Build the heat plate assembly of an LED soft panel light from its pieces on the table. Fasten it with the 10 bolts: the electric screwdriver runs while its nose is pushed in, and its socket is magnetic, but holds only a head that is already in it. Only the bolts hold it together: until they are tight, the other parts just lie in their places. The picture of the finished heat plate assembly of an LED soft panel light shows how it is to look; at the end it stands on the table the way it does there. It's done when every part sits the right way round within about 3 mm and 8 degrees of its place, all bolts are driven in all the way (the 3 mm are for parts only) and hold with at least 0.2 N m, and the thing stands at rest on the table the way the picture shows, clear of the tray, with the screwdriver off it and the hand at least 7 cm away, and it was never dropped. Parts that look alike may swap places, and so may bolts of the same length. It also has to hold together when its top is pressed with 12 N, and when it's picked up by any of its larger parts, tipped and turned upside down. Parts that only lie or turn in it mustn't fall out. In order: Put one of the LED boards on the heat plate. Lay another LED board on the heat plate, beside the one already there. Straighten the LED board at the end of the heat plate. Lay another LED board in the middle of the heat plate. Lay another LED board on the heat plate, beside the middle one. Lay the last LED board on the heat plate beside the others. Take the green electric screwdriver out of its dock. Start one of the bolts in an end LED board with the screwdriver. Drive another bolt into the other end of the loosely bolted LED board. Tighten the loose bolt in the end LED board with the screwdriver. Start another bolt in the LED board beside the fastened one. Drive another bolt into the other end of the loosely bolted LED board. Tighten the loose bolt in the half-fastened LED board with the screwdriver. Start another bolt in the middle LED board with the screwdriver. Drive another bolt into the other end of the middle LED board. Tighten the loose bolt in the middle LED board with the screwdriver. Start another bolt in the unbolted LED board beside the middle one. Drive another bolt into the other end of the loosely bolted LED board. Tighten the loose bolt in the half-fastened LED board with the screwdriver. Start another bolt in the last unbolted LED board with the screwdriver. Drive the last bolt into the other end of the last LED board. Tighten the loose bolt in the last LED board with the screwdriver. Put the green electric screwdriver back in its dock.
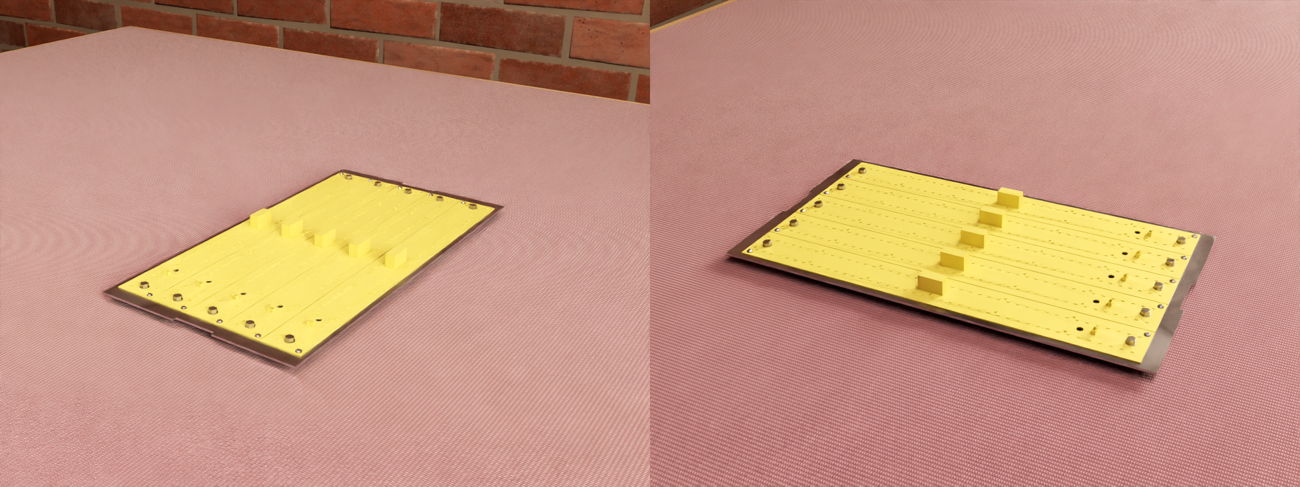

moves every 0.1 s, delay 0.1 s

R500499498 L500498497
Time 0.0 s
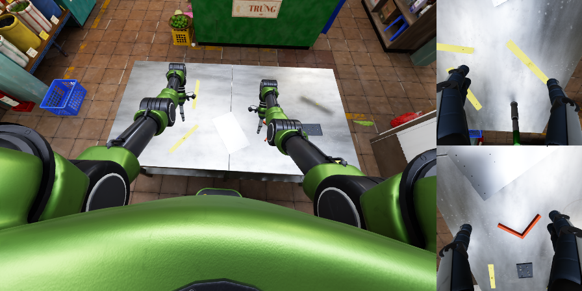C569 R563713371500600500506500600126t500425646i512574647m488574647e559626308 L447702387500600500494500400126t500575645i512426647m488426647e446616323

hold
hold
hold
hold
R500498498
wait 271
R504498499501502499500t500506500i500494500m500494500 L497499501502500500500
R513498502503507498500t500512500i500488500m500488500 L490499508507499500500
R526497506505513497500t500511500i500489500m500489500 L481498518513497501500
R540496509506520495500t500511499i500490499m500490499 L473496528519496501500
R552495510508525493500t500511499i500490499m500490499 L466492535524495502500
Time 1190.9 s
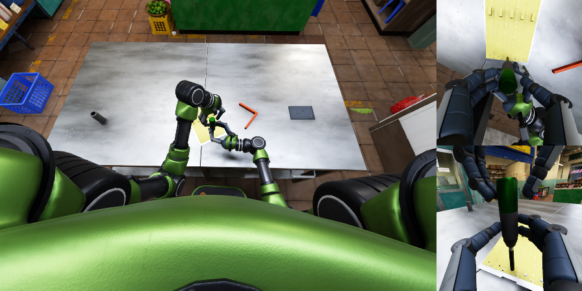C569 R494674338426498568568499574023t500480644i512521646m488520646e557655231 L493659341500600500589499546031t500523643i512475645m488476645e452654266

Lt500508503i500501502m500495502
Rm500484494 Lt500497501i500501501m500503500
Lt500480493i500514496m500515496
Lt500469485i500522491m500525491
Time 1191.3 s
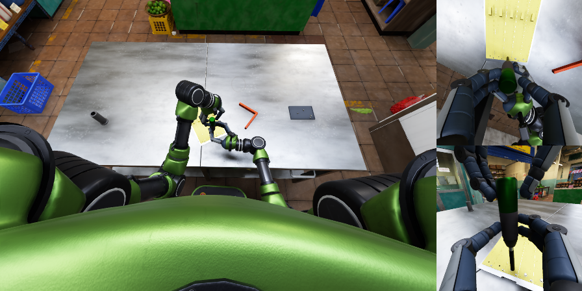C569 R494674338426498568568498574023t500480644i512521646m488520646e557655231 L493659341500600500589499546025t500521644i512480646m488478645e452654266

R500499499 Lt500474486i500521491m500523491
Lt500474487i500521492m500525491
hold
hold
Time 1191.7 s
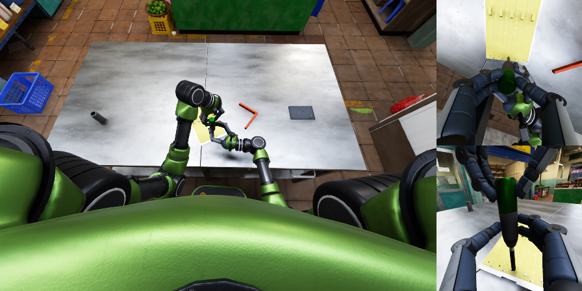C569 R494674338426498568568498574023t500480644i512521646m488520646e557655230 L493660340500600500589500546019t500517642i512483645m488480645e452654266

Lm500525490
Rt500517494
hold
L500498498
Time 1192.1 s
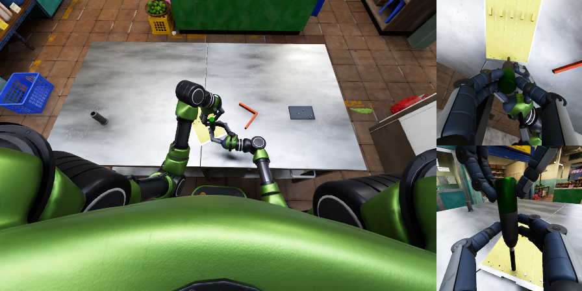C569 R494674338426498568568498574023t500480644i512521646m488520646e557655230 L493659340500600500589500546019t500517642i512483645m488480646e452653266

L499497498
hold
Li500520491
hold
hold
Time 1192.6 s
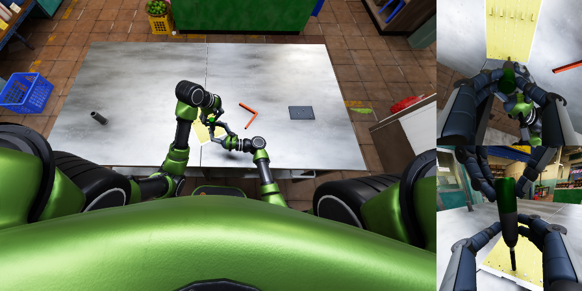C569 R494674338426498568568498574023t500480644i512520646m488520646e557655230 L493659340500600500589500546019t500517643i512483645m488480646e452654266

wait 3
Lt500475488
R500502499 L500500498m500525489
R500504499 L500501498
R500505499 L500502498
R500506500 L500503499
R500505500 L500503499
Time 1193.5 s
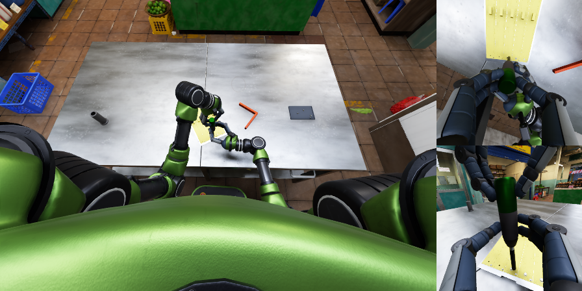C569 R494675338426498568568498574023t500480644i512520646m488520646e557655231 L493660340500600501589499546019t500517643i512483645m488480646e452654266

hold
R499503500
L501500499
hold
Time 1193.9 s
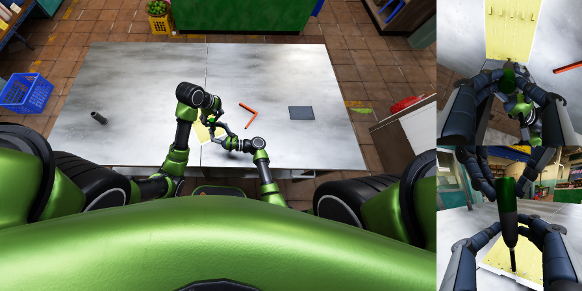C569 R494675338426498568568498574023t500480644i512520646m488520646e557655231 L493661340500600501589499546019t500517643i512483645m488480645e452654266

R499502500
R499502499i500485494
L500499498
hold
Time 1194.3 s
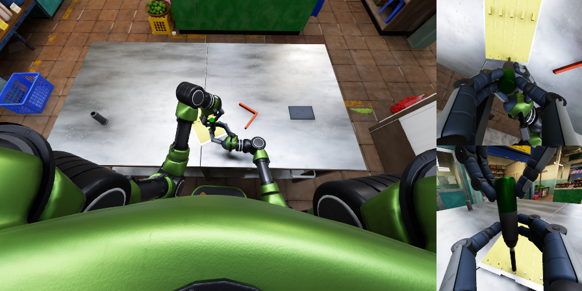C569 R494675338426498568568498574023t500480644i512520646m488520646e557655231 L493661340500600500589500546019t500517643i512483645m488480645e452654265

hold
R499502500 L500500499
hold
R499503500
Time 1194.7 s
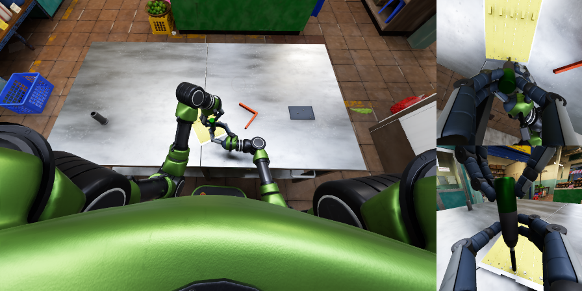C569 R494676338426498568568498574023t500480644i512520646m488520646e557655231 L493661340500600501589499546019t500517643i512483645m488480645e452654265

L500500499
hold
hold
R499502499
